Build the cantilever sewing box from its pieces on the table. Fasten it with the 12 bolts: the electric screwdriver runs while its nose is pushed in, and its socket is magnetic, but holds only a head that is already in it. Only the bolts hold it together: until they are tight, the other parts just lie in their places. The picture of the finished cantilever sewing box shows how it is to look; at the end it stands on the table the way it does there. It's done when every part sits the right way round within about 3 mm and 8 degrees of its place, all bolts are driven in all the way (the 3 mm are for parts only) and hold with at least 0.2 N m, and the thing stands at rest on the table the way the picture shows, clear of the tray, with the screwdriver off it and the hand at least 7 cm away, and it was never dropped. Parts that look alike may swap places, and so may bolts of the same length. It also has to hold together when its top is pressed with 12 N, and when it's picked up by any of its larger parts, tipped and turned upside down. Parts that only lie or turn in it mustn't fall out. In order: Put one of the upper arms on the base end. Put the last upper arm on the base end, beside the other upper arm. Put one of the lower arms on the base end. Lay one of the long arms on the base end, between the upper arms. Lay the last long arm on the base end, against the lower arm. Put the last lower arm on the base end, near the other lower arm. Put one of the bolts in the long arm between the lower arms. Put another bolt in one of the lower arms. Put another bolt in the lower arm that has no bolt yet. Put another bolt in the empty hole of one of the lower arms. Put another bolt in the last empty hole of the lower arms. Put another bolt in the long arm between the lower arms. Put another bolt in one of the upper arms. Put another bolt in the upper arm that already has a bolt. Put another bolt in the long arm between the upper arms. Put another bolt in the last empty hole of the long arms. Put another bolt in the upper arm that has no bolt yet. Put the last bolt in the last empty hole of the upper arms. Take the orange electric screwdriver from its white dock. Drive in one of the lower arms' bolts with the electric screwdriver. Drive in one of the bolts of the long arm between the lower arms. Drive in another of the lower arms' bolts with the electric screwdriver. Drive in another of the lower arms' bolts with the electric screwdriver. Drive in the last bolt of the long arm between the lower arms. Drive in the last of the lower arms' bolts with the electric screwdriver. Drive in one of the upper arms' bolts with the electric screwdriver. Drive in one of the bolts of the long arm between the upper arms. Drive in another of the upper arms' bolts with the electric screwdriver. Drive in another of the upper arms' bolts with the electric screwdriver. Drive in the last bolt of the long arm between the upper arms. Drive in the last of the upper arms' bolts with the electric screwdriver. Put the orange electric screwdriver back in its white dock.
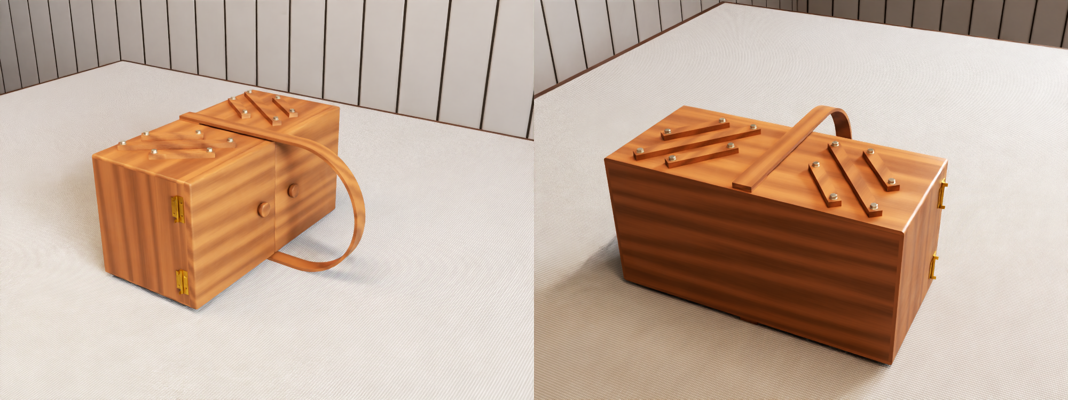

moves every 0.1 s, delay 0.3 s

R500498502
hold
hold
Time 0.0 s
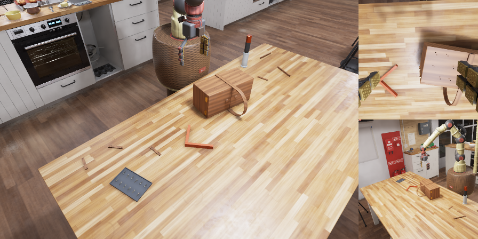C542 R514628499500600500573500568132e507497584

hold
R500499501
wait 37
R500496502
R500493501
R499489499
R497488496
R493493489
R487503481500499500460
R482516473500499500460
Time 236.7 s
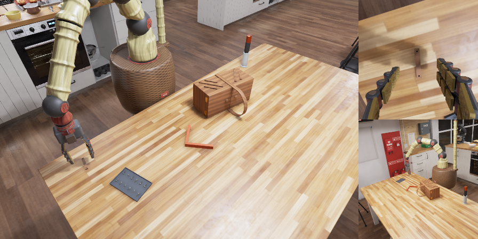C542 R391691410501600500587499549070e416548481

R500507502
R500502501
hold
hold
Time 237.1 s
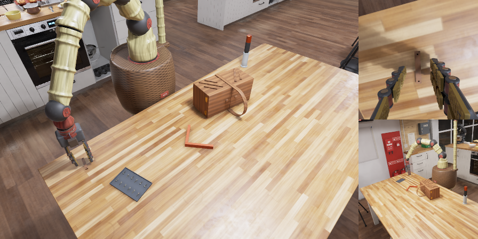C542 R391696410501600500585499552042e415552479

R500498502
hold
hold
hold
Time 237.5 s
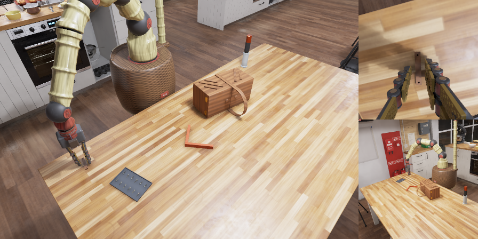C542 R391697410501600499585500552026e415552479

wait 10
R500499501
R501501501
R501502501
R501502501
R500501501
R500501501
R500501501
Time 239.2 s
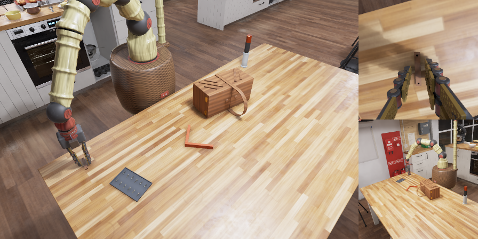C542 R391698410501600499585500552026e415553479

R500501501
R500501501
R500498501
hold
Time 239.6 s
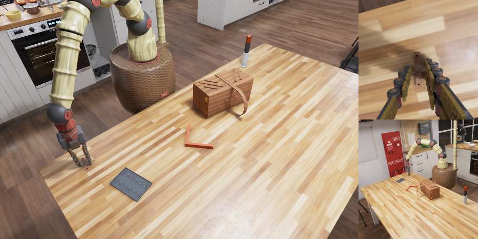C542 R391699410501600499585500552026e415554478

hold
hold
hold
hold
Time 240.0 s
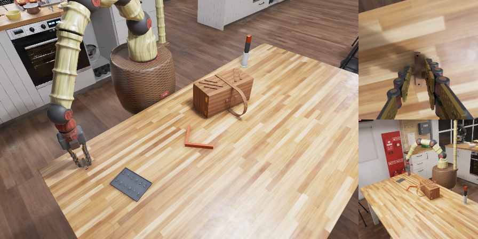C542 R391699410501600499585500552026e415554478

R500498502500500500474
hold
hold
hold
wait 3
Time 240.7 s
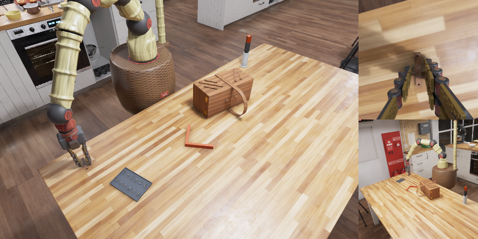C542 R391699410501600499585500552021e415554478

hold
hold
hold
hold
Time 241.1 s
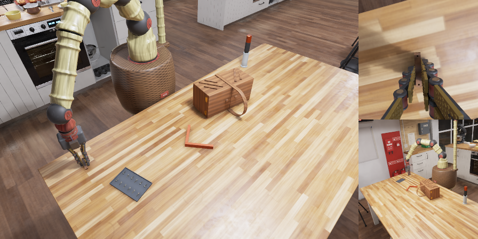C542 R391699410501600499585500552011e415554478

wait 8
R500496501
R500494501
R502489502
R505484504
R513479508500501500500
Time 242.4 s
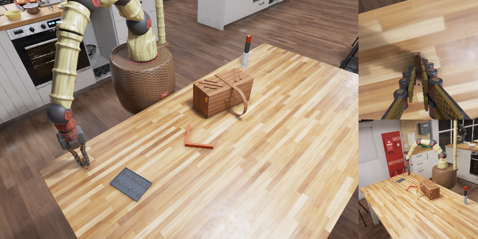C542 R391699410501600499585500552011e415553479

R522478514500502500500
R532479522501504500500
R539479528501504500500
R543481531500505500500
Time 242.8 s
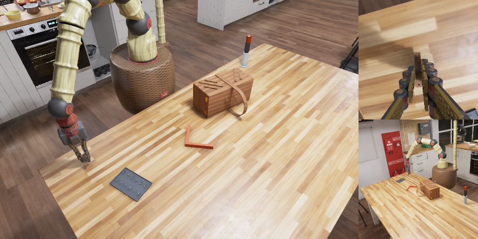C542 R396692413501600499586500551011e419547482

R546484532500505499500
R547485532501505499500
R549486533501505499500
R549486533501505499500
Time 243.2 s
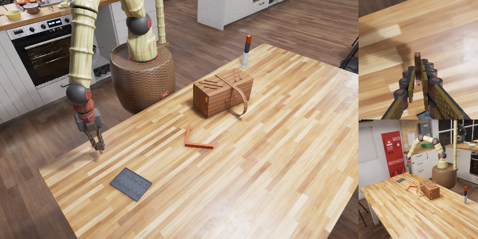C542 R410686423500600499589501546011e426538488

R548486533501505499500
R546484532501505499500
R545484534501506499500
R544484535500506499500
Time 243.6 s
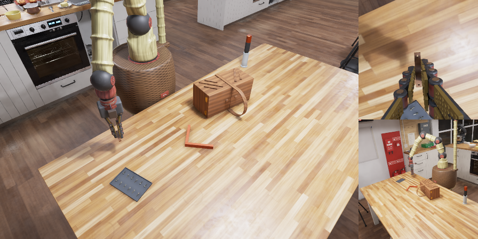C542 R430681436500600499592501540011e437529498

R545485536500505499500
R545485535501505499500
R546485533501505499500
R546484530501505499500
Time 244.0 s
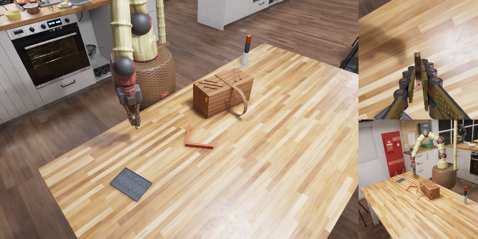C542 R448675449499600499595501532011e446521509

R548483528501505499500
R548483527501505499500
R548483527500505499500
R548483526500505498500
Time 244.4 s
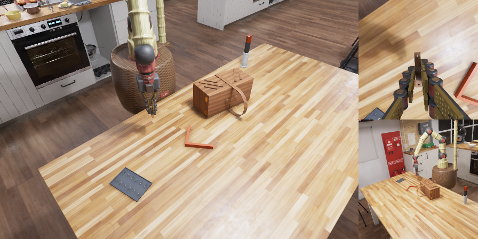C542 R466669462499600499597501526011e454515520

R549483526501505498500
R549484526501505499500
R548487527501505499500
R546487530501505499500
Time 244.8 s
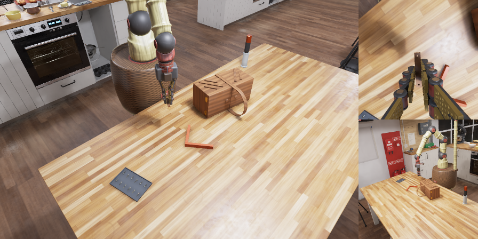C542 R488662475499600499598501518011e461510532

R545486532501506498500
R544485533501506498500
R543485534501505498500
R543486534501505499500
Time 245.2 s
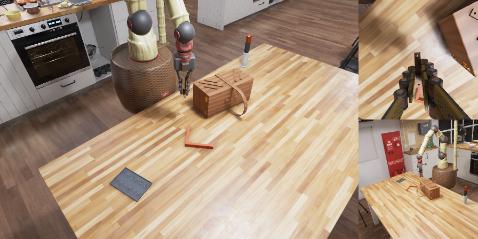C542 R505658485498600498599502512011e464509537

R543489534501505499500
R544493534502505499500
R546496533502505499500
R547498532501506499500
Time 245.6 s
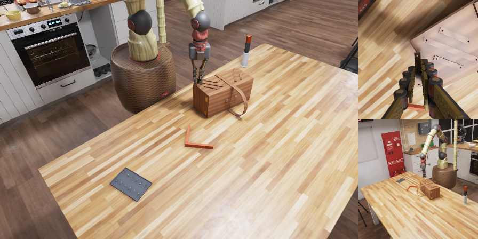C542 R522653499498600498600502504011e467507544

R546499532501506499500
R546499533501505498500
R546499533501505498500
R543502529501505499500
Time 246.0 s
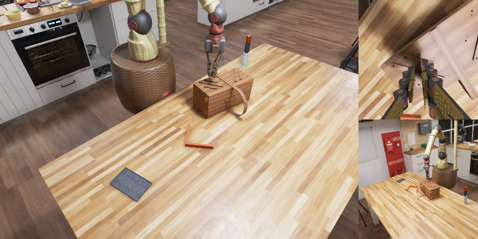C542 R540652512498600498600502496011e475508547

R537506524501504499500
R527510517501503499500
R517512510
R508511505
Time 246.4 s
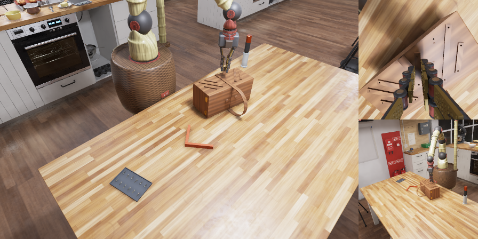C542 R558653525498600499599502489011e486511549

R504508502
hold
R499500501
hold
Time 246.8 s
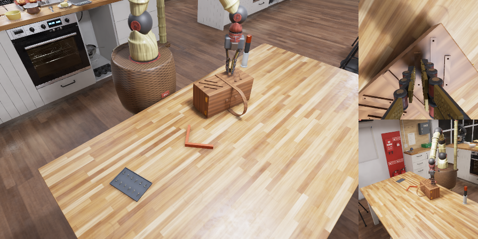C542 R565658529498600499599501488011e493515549

hold
hold
hold
hold
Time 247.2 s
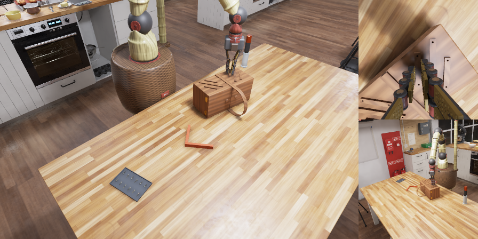C542 R565659529499600500599501488011e494515549

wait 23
R499500500
R499502500500501500500
R498503500
R499502500
R499502501
R499501501
